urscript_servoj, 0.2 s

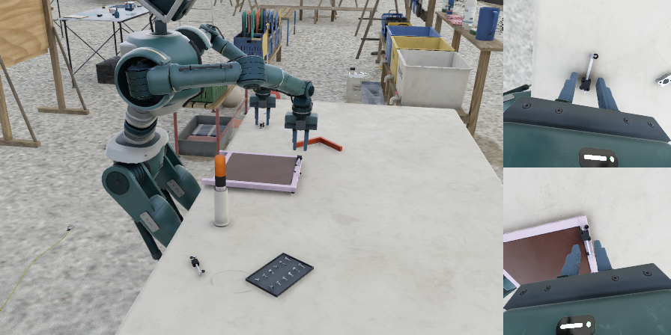R joints 97 -7 -119 63 -70 67 154, 491 74 78, 0 0 -100, 100 1 0, 26. L joints 68 96 -98 111 -99 63 115, 293 480 20, -1 1 -100, 99 13 -1, 36. Torso joints 354. Base. Camera 602 -1594 738, -15 90 -41, 99 17 1
servoj([1.6888, -0.1290, -2.0734, 1.1055, -1.2133, 1.1736, 2.6899]) # right
rq_move(194) # right
servoj([1.1909, 1.6762, -1.7020, 1.9434, -1.7330, 1.0909, 2.0114]) # left
rq_move(172) # left
set_torso([0.354])
set_base([0.000, 0.000, 0.0000])

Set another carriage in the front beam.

servoj([1.6889, -0.1292, -2.0738, 1.1077, -1.2137, 1.1728, 2.6915]) # right
servoj([1.1882, 1.6747, -1.7045, 1.9428, -1.7359, 1.0855, 2.0139]) # left
